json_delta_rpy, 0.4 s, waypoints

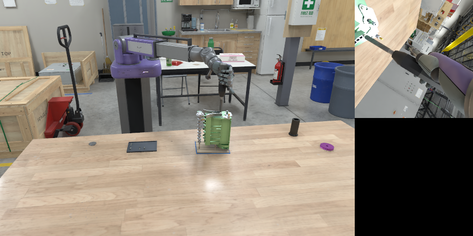R 842 441 343, 84 -46 -30, 45 89 -10, 0, tips 65 96 79, 21 44 89, 5 35 82, -11 32 77, -27 41 73. Base. Camera 1833 150 659, -90 9 -42, 11 99 -1

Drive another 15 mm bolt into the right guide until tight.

{"arm": {"position": {"x": 0.3, "y": 0.5, "z": 9.5}, "rotation": {"roll": 0.1, "pitch": 0.2, "yaw": 0.0}, "thumb": {"thumb_x": -1.0, "thumb_y": 0.0, "thumb_z": 0.9}, "index": {"index_x": 0.0, "index_y": -1.8, "index_z": -4.2}, "middle": {"middle_x": 0.0, "middle_y": -0.3, "middle_z": -4.4}, "ring": {"ring_x": 0.0, "ring_y": -0.6, "ring_z": -4.7}, "little": {"little_x": 0.1, "little_y": -0.4, "little_z": -1.8}}}
